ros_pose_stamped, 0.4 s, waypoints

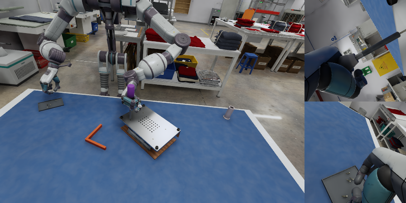R 504 -265 836, 0 -1 -100, 94 -35 1, 0, tips 24 44 133, 27 73 136, 9 54 93. L 756 367 996, 65 75 -4, -76 65 -7, 0, tips 48 -74 129, 29 -47 86, 8 -47 83. Base. Camera 1327 406 1461, -80 2 -60, -5 99 10
right_pose: {position: {x: 0.5043, y: -0.2654, z: 0.8357}, orientation: {x: 0.821, y: 0.571, z: -0.001, w: 0.004}}
right_gripper: {position: 0.0000}
right_thumb: {thumb_x: 0.0238, thumb_y: 0.0435, thumb_z: 0.1331}
right_index: {index_x: 0.0267, index_y: 0.0731, index_z: 0.1358}
right_middle: {middle_x: 0.0088, middle_y: 0.0539, middle_z: 0.0929}
left_pose: {position: {x: 0.7561, y: 0.3671, z: 0.9965}, orientation: {x: -0.321, y: 0.646, z: 0.267, w: 0.639}}
left_gripper: {position: 0.0000}
left_thumb: {thumb_x: 0.0478, thumb_y: -0.0738, thumb_z: 0.1294}
left_index: {index_x: 0.0293, index_y: -0.0469, index_z: 0.0855}
left_middle: {middle_x: 0.0075, middle_y: -0.0468, middle_z: 0.0834}
base: {forward: 0.0000, left: 0.0000, turn_left: 0.000}

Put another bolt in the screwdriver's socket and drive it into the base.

right_pose: {position: {x: 0.5041, y: -0.2655, z: 0.8359}, orientation: {x: 0.821, y: 0.571, z: -0.001, w: 0.004}}
right_gripper: {position: 0.0003}
right_thumb: {thumb_x: 0.0239, thumb_y: 0.0430, thumb_z: 0.1330}
right_index: {index_x: 0.0267, index_y: 0.0727, index_z: 0.1357}
right_middle: {middle_x: 0.0088, middle_y: 0.0539, middle_z: 0.0931}
left_pose: {position: {x: 0.7565, y: 0.3663, z: 0.9946}, orientation: {x: -0.322, y: 0.648, z: 0.265, w: 0.637}}
left_thumb: {thumb_x: 0.0462, thumb_y: -0.0779, thumb_z: 0.1275}
left_index: {index_x: 0.0313, index_y: -0.0569, index_z: 0.0705}
left_middle: {middle_x: 0.0077, middle_y: -0.0569, middle_z: 0.0716}
base: {forward: 0.0000, left: -0.0001, turn_left: 0.000}
